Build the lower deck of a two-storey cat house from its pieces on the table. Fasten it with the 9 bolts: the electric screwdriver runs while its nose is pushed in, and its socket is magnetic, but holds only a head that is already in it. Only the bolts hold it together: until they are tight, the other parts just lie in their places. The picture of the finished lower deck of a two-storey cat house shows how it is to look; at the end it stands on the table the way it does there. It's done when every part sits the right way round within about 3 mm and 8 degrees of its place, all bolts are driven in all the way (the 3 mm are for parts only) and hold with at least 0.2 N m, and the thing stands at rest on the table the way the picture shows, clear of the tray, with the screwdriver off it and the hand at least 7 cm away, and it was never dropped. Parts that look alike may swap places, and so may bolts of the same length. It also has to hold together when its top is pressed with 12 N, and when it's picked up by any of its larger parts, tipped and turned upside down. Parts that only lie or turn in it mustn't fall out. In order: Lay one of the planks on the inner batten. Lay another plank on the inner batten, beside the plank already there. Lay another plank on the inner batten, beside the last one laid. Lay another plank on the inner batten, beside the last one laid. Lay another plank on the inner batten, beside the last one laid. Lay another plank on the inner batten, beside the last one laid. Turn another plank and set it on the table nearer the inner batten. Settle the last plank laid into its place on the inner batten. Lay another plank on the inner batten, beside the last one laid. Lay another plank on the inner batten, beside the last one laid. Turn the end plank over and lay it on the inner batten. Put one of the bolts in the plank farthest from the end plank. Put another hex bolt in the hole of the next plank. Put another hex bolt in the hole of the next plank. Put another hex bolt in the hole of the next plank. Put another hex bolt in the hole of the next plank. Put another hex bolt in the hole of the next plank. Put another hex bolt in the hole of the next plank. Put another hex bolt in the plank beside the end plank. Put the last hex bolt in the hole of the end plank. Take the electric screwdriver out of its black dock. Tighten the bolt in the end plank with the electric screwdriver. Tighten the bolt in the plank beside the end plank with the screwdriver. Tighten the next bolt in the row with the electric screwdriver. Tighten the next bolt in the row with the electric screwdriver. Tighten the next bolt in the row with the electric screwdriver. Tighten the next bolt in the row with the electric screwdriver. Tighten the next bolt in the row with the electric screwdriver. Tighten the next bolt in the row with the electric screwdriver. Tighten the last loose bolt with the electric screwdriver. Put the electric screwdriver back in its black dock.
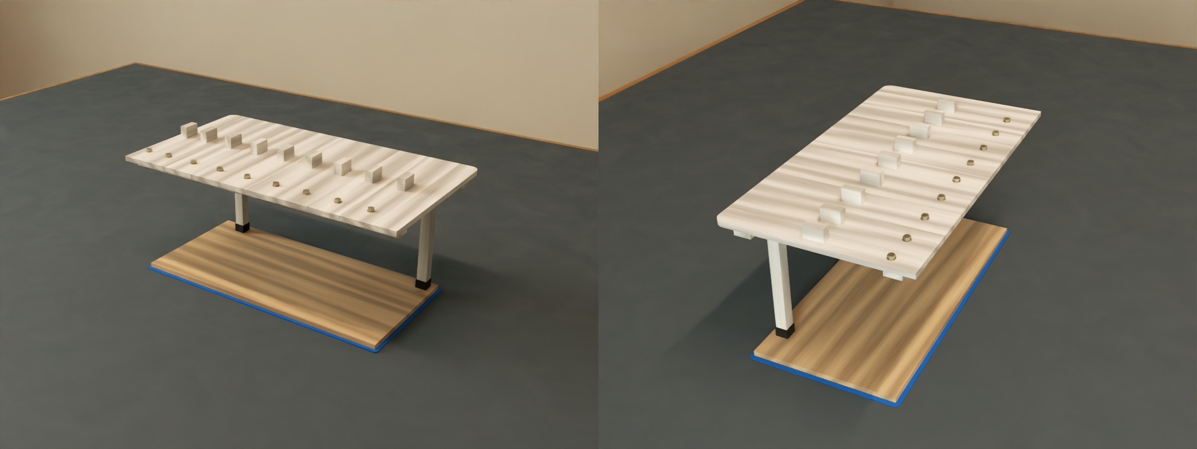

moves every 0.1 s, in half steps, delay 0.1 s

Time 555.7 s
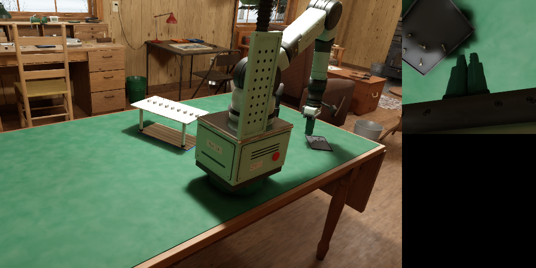C525 R629643575503600491439495421006e605513548

R396464507471532495500
R394470506470532497500
R391476507471532498500
R391478507472530496500
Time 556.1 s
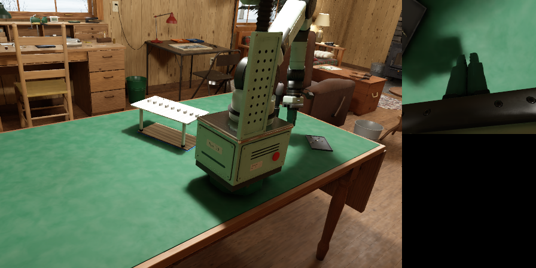C525 R610636576503596473424484437006e586508559

R396480507471530495500
R394480510470532497500
R393478512470532497500
R392476514470530497500
